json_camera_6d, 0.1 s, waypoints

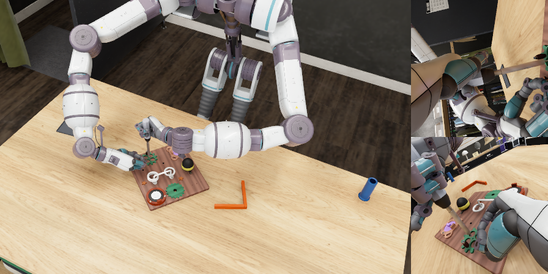R -271 93 1754, 57 1 82, 68 55 -48, 0, tips 24 50 133, 28 65 135, 9 54 85. L -303 -11 1664, -95 26 17, 10 79 -60, 0, tips 84 -118 98, 31 -42 82, 7 -44 70. Base. Camera 2149, 5 -69 -72
{"right": {"position": [-0.271, 0.093, 1.754], "rotation": [0.457, -0.833, -0.311, 0.680, 0.553, -0.480], "gripper": 0.000, "thumb": [0.024, 0.050, 0.133], "index": [0.028, 0.065, 0.135], "middle": [0.009, 0.054, 0.085]}, "left": {"position": [-0.303, -0.011, 1.664], "rotation": [0.291, 0.555, 0.779, 0.103, 0.792, -0.602], "gripper": 0.000, "thumb": [0.084, -0.118, 0.098], "index": [0.031, -0.042, 0.082], "middle": [0.007, -0.044, 0.070]}, "base": [0.000, 0.000, 0.000]}

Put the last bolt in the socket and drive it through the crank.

{"right": {"position": [-0.271, 0.093, 1.753], "rotation": [0.461, -0.834, -0.304, 0.679, 0.552, -0.484], "gripper": 0.000, "thumb": [0.024, 0.051, 0.132], "index": [0.028, 0.063, 0.134], "middle": [0.008, 0.054, 0.084]}, "left": {"position": [-0.303, -0.011, 1.664], "rotation": [0.296, 0.554, 0.778, 0.103, 0.792, -0.602], "gripper": 0.000, "thumb": [0.084, -0.118, 0.098], "index": [0.031, -0.044, 0.078], "middle": [0.008, -0.049, 0.069]}, "base": [0.000, 0.000, -0.001]}
